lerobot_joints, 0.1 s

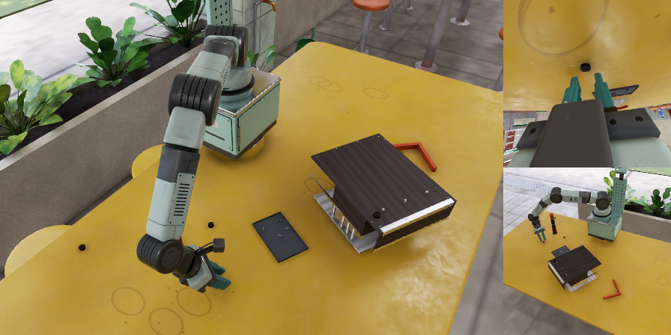R joints 62 75 -9 63 38 69 31, 305 -477 35, 28 48 -83, -87 50 0, 27. Camera 673 -879 911, -42 60 -68, 82 57 0
{"j1.pos": 61.9, "j2.pos": 75.5, "j3.pos": -8.7, "j4.pos": 63.3, "j5.pos": 38.4, "j6.pos": 69.3, "j7.pos": 31.1, "grip.pos": 29}

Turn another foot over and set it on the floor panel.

{"j1.pos": 62.2, "j2.pos": 77.1, "j3.pos": -8.6, "j4.pos": 62.1, "j5.pos": 38.5, "j6.pos": 68.8, "j7.pos": 30.9, "grip.pos": 29}
